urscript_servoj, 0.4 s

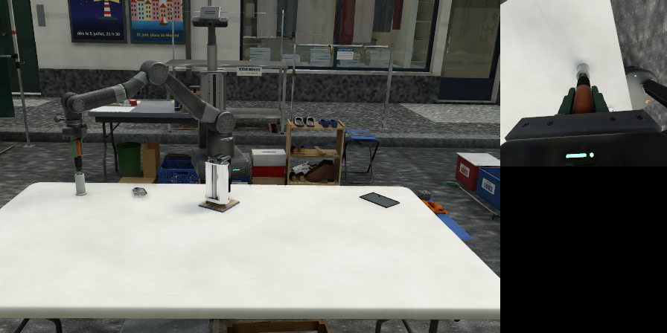R joints 68 60 40 0 80 51, 256 -670 949, 0 1 -100, -87 49 0, 30. Torso joints 445. Base. Camera 2268 -432 1518, -92 25 -31, 25 97 2
servoj([1.1940, 1.0432, 0.6965, -0.0002, 1.4033, 0.8917])
rq_move(186)
set_torso([0.445])
set_base([0.000, 0.000, 0.0000])

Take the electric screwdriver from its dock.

servoj([1.1865, 0.9782, 0.5915, -0.0006, 1.5733, 0.8557])
rq_move(254)
set_base([0.000, 0.000, 0.0002])
